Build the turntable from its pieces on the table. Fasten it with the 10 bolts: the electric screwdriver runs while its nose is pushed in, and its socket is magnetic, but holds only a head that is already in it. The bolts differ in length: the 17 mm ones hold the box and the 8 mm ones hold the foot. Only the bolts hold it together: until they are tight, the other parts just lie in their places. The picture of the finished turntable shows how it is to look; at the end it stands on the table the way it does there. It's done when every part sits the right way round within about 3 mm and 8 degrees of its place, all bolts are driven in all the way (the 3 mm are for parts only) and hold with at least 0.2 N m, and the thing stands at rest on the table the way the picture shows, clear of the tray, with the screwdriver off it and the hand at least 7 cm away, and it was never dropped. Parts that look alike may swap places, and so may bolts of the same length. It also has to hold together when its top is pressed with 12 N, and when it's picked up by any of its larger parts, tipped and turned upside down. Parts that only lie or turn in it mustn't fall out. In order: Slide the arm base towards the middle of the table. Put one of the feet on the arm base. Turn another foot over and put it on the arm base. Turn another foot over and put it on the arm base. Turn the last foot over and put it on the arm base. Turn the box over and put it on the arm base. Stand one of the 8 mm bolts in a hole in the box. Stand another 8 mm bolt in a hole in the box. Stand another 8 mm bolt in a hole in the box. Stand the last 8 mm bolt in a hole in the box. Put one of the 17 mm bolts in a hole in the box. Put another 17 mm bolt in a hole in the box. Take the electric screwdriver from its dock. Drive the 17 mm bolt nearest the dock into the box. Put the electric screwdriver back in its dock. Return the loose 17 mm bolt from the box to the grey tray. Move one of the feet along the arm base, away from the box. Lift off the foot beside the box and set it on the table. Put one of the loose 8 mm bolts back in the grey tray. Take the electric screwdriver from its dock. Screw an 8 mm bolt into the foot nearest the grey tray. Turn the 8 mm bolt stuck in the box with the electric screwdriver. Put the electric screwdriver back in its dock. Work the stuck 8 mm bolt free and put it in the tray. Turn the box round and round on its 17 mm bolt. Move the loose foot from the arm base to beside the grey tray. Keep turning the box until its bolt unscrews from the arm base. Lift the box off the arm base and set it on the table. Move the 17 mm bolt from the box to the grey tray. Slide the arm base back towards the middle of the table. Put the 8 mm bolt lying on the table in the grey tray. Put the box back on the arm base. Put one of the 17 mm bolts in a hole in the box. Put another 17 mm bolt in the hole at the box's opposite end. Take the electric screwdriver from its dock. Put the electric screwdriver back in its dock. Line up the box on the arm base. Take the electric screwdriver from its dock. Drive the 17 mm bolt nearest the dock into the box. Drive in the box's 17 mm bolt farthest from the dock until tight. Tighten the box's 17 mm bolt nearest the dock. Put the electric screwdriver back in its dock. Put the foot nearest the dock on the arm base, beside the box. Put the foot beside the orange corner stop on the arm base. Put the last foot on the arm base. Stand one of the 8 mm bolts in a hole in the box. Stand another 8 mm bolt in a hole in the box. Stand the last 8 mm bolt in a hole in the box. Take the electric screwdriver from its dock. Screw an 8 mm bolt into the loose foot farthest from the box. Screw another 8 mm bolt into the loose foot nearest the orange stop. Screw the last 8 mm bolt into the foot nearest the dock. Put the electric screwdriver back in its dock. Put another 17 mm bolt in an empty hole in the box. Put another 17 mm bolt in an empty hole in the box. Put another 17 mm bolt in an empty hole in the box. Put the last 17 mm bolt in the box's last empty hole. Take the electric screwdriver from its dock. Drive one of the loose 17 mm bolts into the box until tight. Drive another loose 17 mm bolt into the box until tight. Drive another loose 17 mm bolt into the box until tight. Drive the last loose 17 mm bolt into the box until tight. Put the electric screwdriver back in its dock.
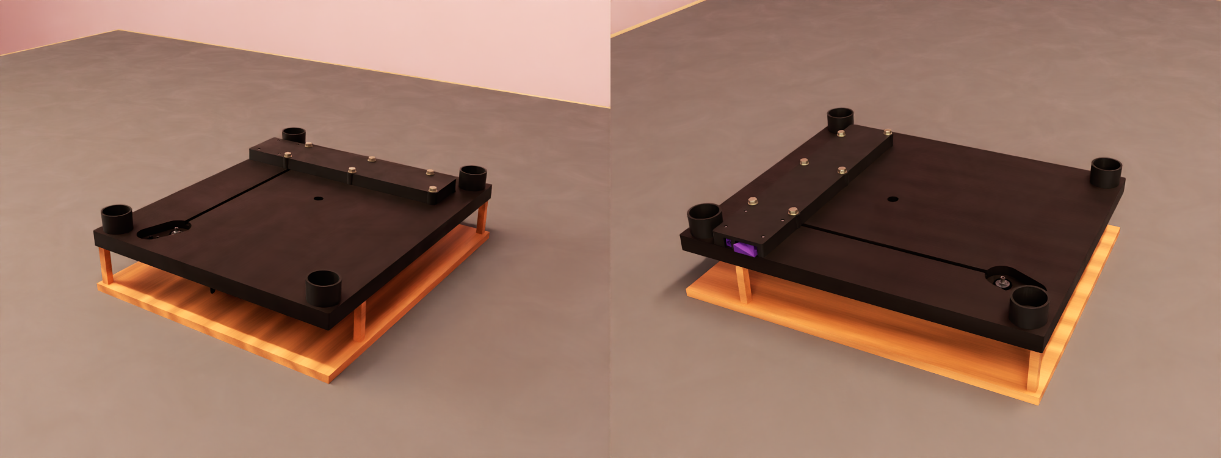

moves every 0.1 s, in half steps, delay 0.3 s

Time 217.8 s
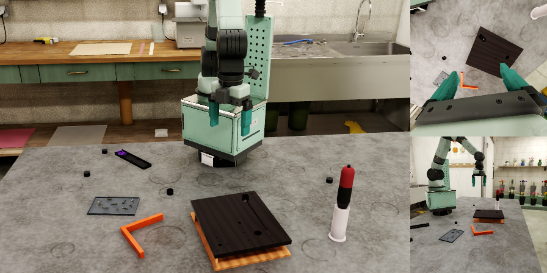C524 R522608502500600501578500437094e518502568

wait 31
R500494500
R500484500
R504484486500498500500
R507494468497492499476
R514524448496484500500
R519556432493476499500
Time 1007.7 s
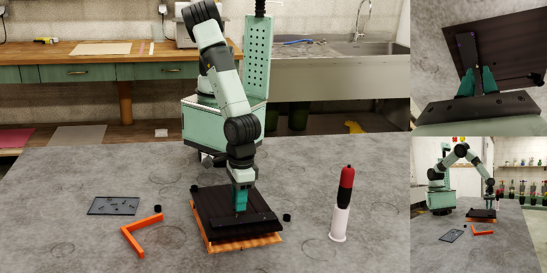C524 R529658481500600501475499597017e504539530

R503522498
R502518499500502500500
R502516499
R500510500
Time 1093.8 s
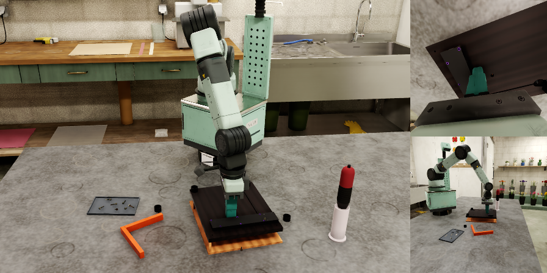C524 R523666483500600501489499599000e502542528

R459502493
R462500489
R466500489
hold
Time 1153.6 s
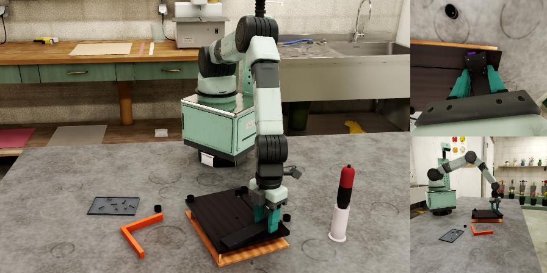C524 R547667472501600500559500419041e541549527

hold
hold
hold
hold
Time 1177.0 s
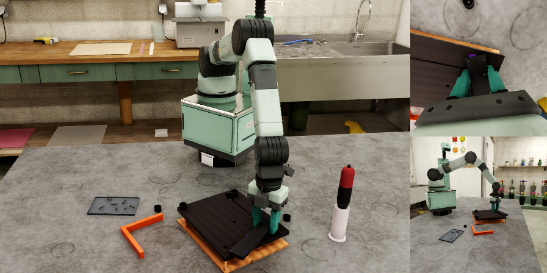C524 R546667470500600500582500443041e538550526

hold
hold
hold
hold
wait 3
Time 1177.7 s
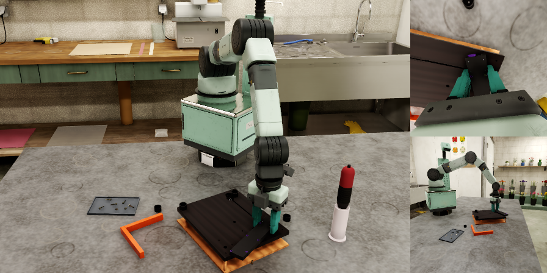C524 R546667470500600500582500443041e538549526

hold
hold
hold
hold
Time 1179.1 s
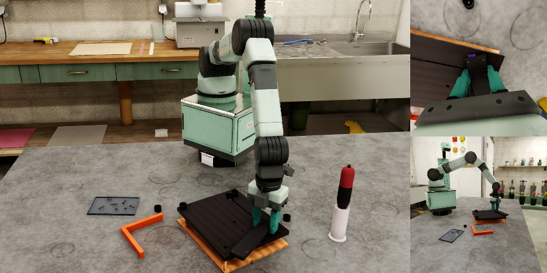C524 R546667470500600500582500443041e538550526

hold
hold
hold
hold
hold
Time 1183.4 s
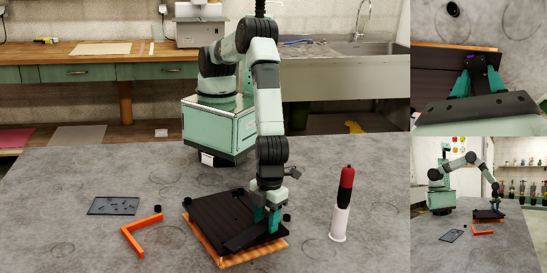C524 R547667471500600500565500424041e540549527

hold
hold
hold
hold
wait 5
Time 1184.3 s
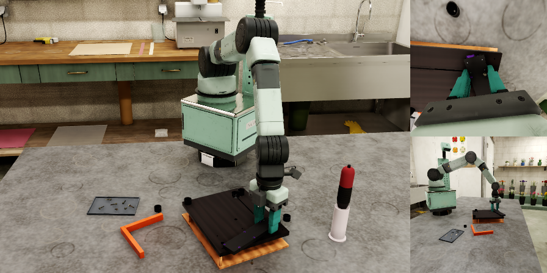C524 R547667471500600500565500424041e540549527

hold
hold
hold
hold
hold
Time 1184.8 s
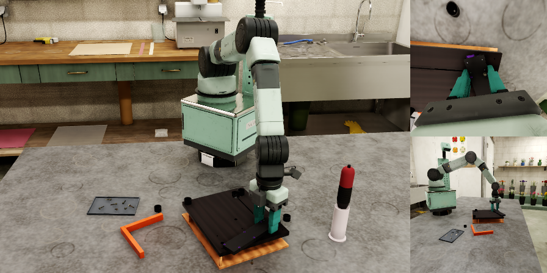C524 R547667471500600500565500424041e540549527

R497500502
R491500505
R488500507
R484500509
R484500509
R483500507
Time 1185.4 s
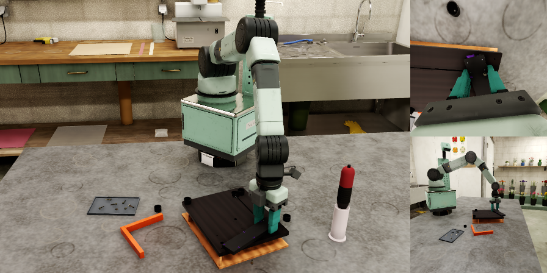C524 R546667472500600500565500424041e540549527

R485502506
R486502508
R489500509
R486500508503500501500
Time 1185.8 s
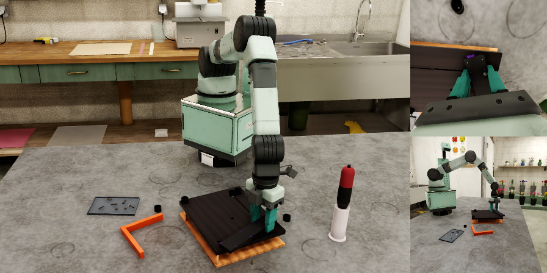C524 R544667473500600500565500424041e538547527

R484500509
R484500509
hold
hold
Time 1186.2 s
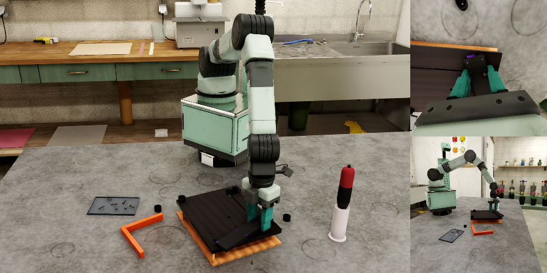C524 R541667474500600500565500424041e537546527

hold
hold
hold
hold
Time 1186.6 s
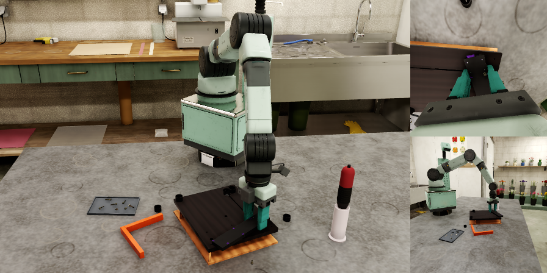C524 R540667475501600500565500424041e536546527

hold
hold
hold
hold
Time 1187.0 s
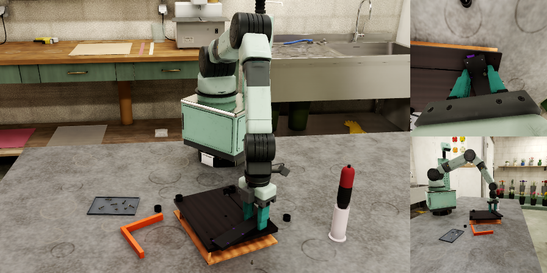C524 R540667475501600500564500424041e536546527

hold
hold
hold
hold
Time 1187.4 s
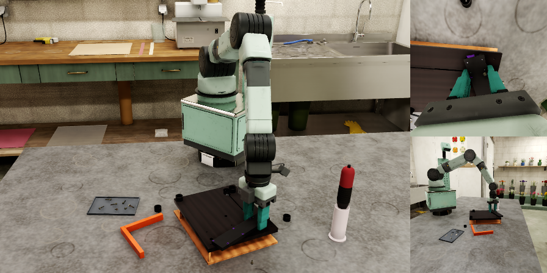C524 R540667475501600500564500423041e536546527

hold
hold
hold
hold
hold
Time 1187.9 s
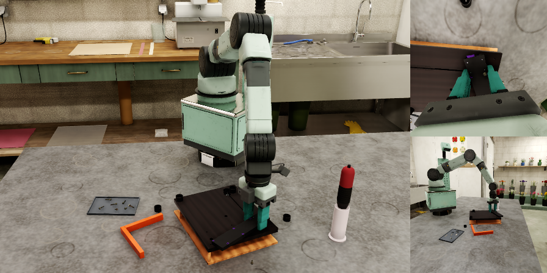C524 R540667475501600500564500423041e536546527

hold
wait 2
R498500501
hold
hold
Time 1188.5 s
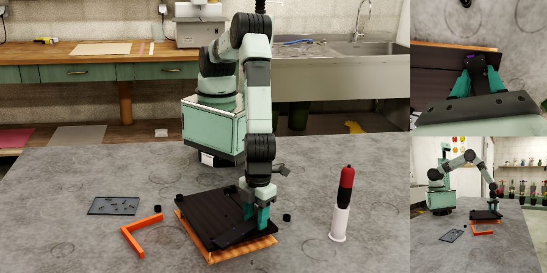C524 R540667475501600500564500423041e536546527

hold
hold
hold
hold
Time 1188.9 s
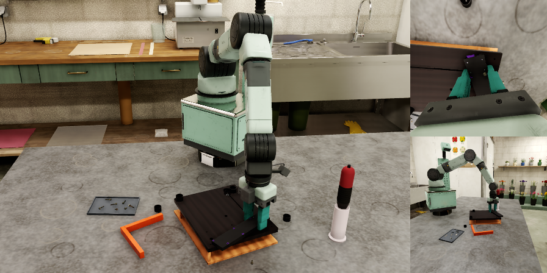C524 R540667475500600500564500424041e536546527

hold
hold
hold
hold
R500500500
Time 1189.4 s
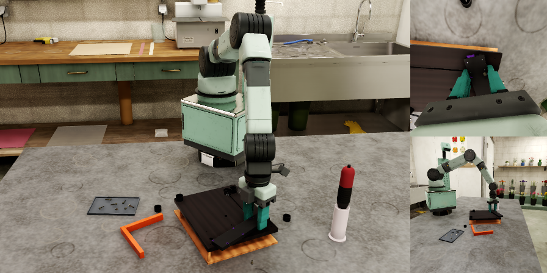C524 R540667475501600500564500423041e536546527

hold
hold
hold
hold
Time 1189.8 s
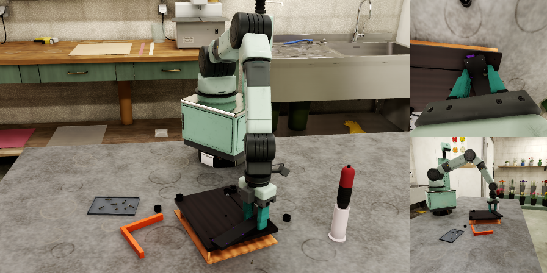C524 R540667475501600500564500423041e536546527

hold
hold
hold
hold
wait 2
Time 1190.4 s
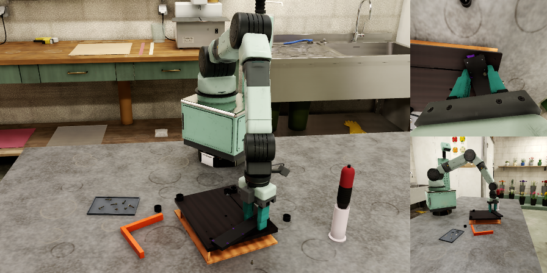C524 R540667475501600500564500423041e536546527

hold
hold
hold
hold
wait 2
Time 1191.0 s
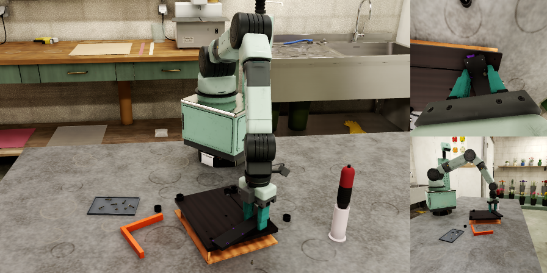C524 R540667475500600500564500423041e536546527

hold
hold
hold
hold
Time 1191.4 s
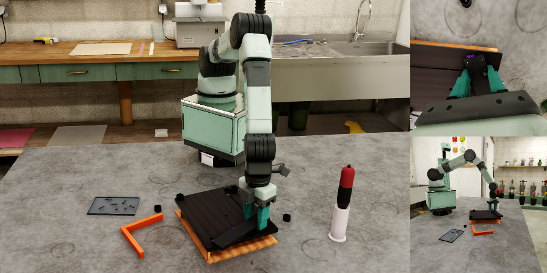C524 R540667475501600500564500423041e536546527

hold
hold
hold
hold
hold
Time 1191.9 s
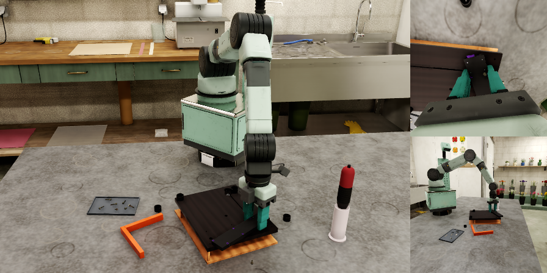C524 R540667475500600500564500424041e536546527

hold
hold
hold
hold
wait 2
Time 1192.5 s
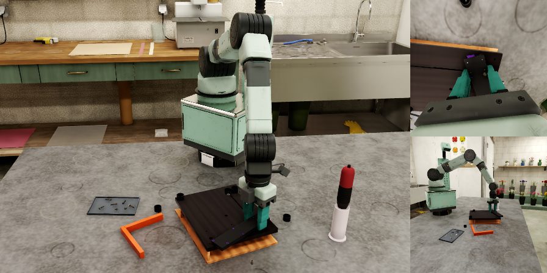C524 R540667475501600500564500423041e536546527

hold
hold
hold
hold
hold
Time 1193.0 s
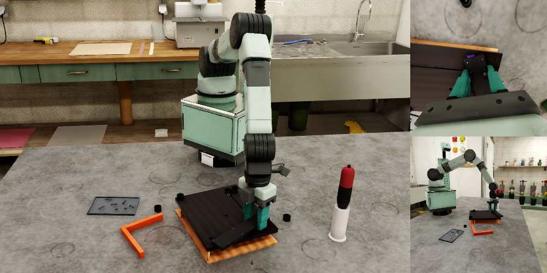C524 R540667475501600500564500423041e536546527

hold
R498500501
R495500503
R490500506
R487500510
R485500511
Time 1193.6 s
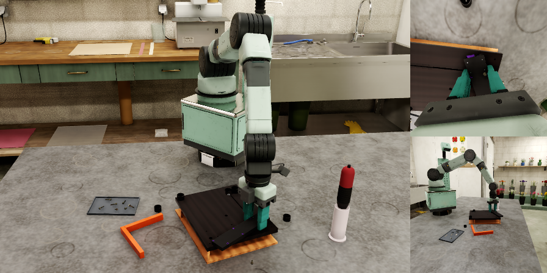C524 R540667475501600500565500424041e536546527

R487500510
R486500508
R487500510
R487500510
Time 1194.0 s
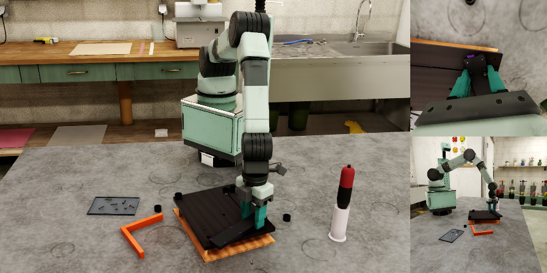C524 R538667476500600500565500424041e535545528

R491500508
R488500507
hold
hold
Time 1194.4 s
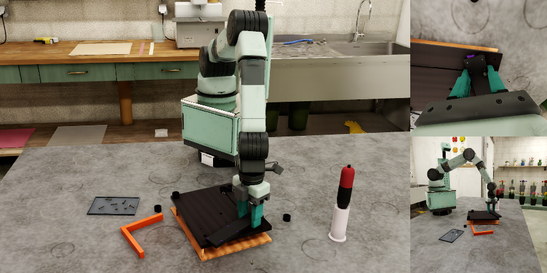C524 R536667478500600500565500424041e534544528

hold
hold
hold
hold
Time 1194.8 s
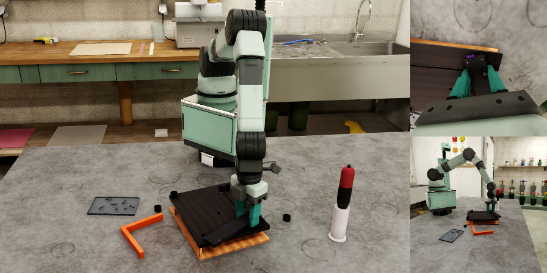C524 R535667478501600500565500424041e533544528

hold
hold
hold
hold
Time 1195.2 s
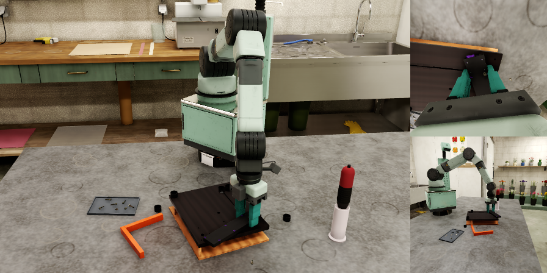C524 R535667478501600500564500423041e533544528

hold
hold
hold
hold
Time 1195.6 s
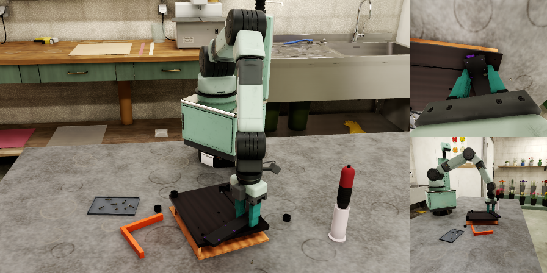C524 R535667478501600500564500423041e533544528

hold
hold
hold
hold
hold
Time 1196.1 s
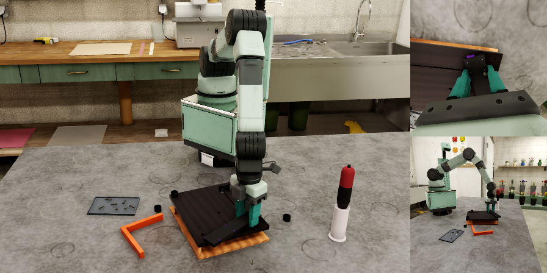C524 R535667478501600500564500423041e533544528

hold
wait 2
R498500501501498502500
R498500501501494502500
R498500501503490501500
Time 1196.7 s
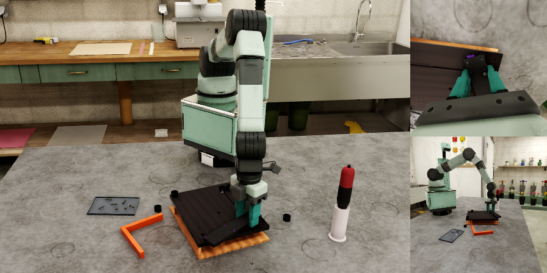C524 R535667478501600500564500424041e533544528

R498500501503486501500
R500500500503484501500
R499500498501484502500
R499500498501484502500
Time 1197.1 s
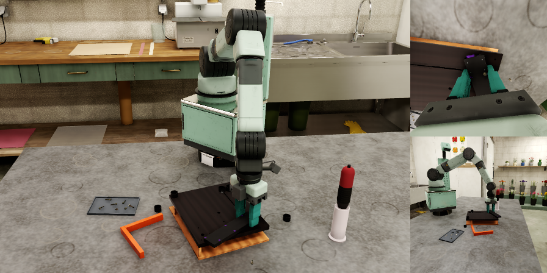C524 R534667478501600500568500426041e532543528

R497502499501484502500
R497502499501484502500
R497502499501484502500
R499502498501484502500
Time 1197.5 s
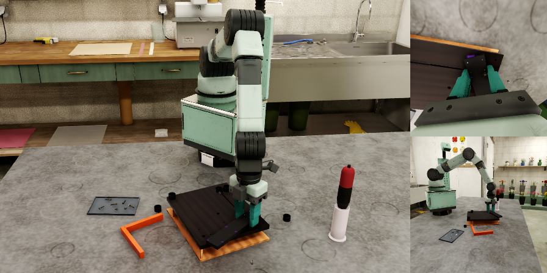C524 R534667478501600500574500432041e531544527

R499502498501484502500
R499502498503486501500
R500502500503490501500
hold
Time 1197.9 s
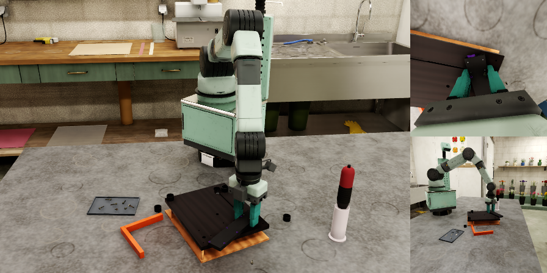C524 R534667478500600500579500438041e530544527

hold
hold
hold
hold
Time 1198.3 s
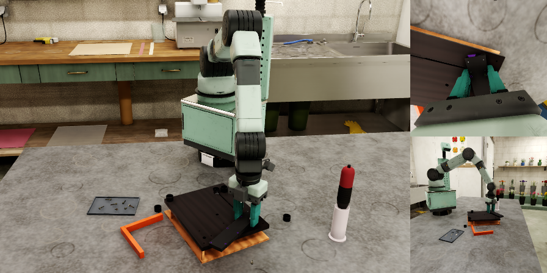C524 R534667478501600501581500442041e530544527

hold
hold
hold
hold
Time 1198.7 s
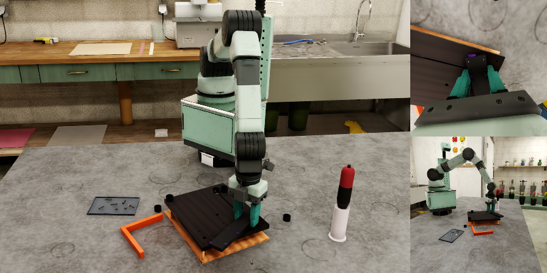C524 R534667478501600500582500442041e530544527

hold
hold
hold
hold
hold
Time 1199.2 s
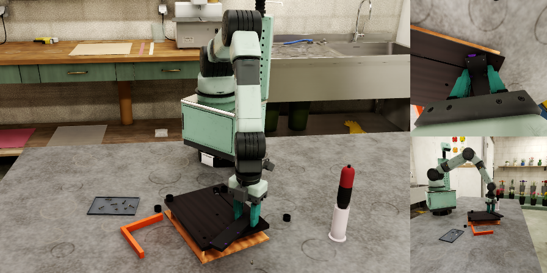C524 R534667478501600500582500442041e530544527

R498500501501500502500
hold
hold
hold
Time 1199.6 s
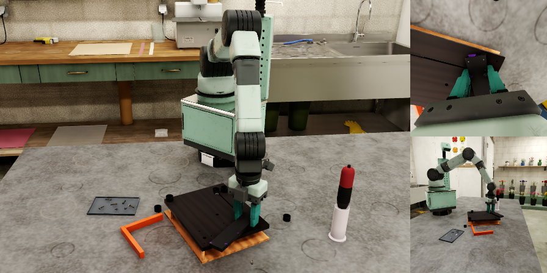C524 R534667478501600501582500443041e530544527

hold
hold
hold
R500502500501498502500
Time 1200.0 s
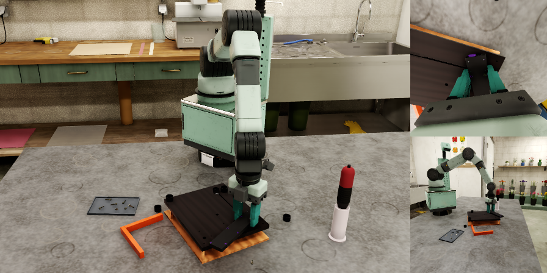C524 R534667478501600500582500443041e530544527

R500502500501496502500
R500502500501494502500
R500500500501494502500
R500500500501492502500
R500500500501492502500
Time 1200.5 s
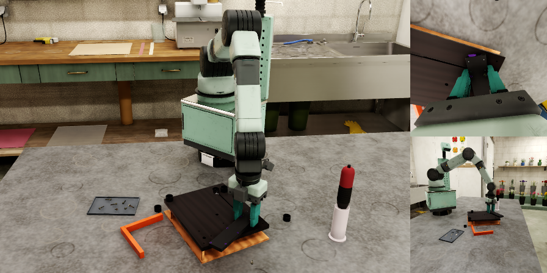C524 R534667478501600500582500443041e530544527

R500500500501492502500
R500500500501492502500
hold
hold
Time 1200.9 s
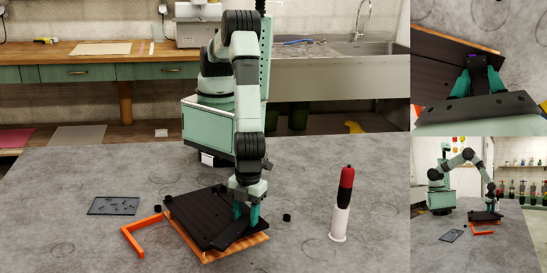C524 R534667478501600500584500446041e529544527

hold
hold
hold
hold
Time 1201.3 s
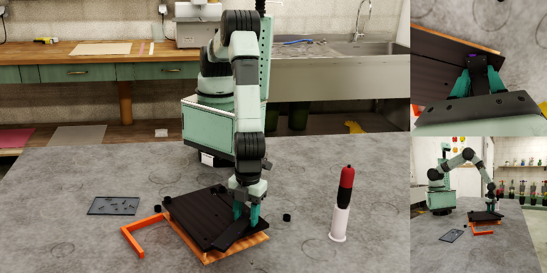C524 R534667478501600500585500448041e529544527

hold
hold
hold
hold
hold
